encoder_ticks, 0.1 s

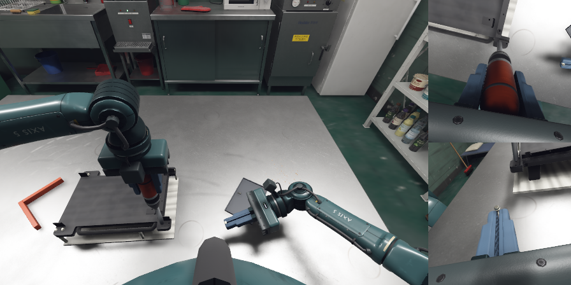R joints 25 33 -53 79 -58 67 -102, 362 -41 834, -25 93 -26, 97 26 0, 2. L joints 80 44 -82 123 -95 95 82, 363 142 1005, 0 0 -100, 7 -100 0, 34. Torso joints 450. Base. Head 0 44. Camera 112 0 1382, 72 0 -69, 0 -100 0
2332,2427,1449,2945,1390,2812,889,2,2962,2551,1120,3451,968,3131,2985,34,450,0,0,2048,2049,2548

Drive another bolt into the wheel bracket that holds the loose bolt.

2331,2427,1449,2945,1390,2812,889,4,2965,2551,1123,3452,972,3134,2987,24,450,0,0,2048,2049,2548
